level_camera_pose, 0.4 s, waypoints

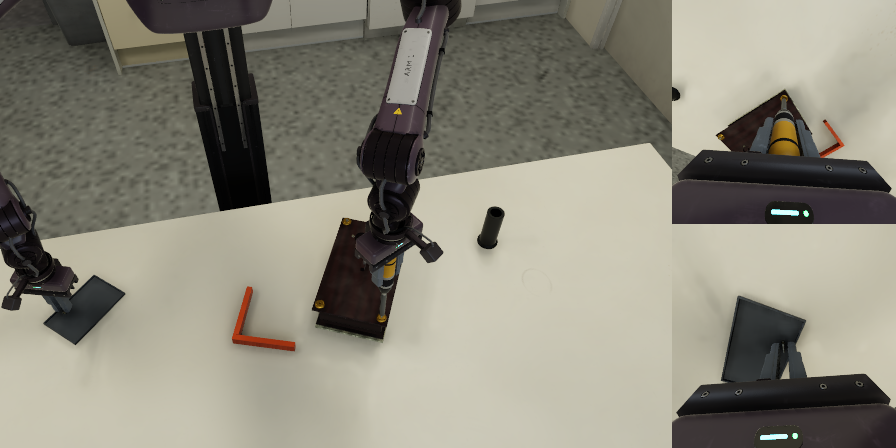R -597 1074 670, 0 100 0, -99 0 10, 11. L 84 862 603, 0 100 0, -79 0 -62, 30. Base. Camera 1100, -1 77 64, 100 1 0
R351769418500600500401500510011 L521715401500600500421500438030 B500500500

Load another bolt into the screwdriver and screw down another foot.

L521716401500600500421500438000
